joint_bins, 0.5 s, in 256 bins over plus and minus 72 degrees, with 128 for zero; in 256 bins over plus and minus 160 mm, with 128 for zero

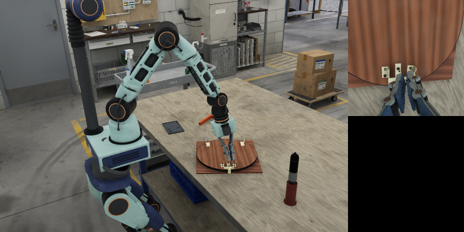R joints 38 31 16 121 -35 20 -69, 444 -204 832, 16 -13 -98, 96 -23 18, 6. Torso joints 331. Base. Camera -314 -1274 1635, 38 83 -41, 90 -44 -6

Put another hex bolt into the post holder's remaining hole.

129 131 126 127 126 126 127 0 128 128 128 128
